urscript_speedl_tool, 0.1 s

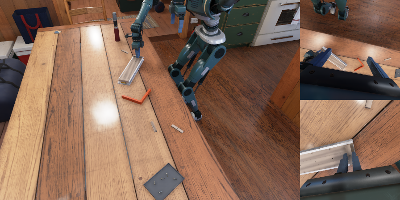R -93 780 1286, 0 100 2, 27 -2 96, 14. L 147 480 1106, 0 100 0, 26 0 -96, 110. Base. Camera 822, 0 69 72, 100 0 0

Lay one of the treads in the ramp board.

speedl(in_tool([-0.008, 0.005, 0.014, 0.00, 0.00, 0.00]), a=5) # right
rq_move(233) # right
speedl(in_tool([0.000, 0.000, 0.000, 0.00, 0.00, 0.00]), a=5) # left
rq_move(0) # left
set_base([0.000, 0.000, 0.00])
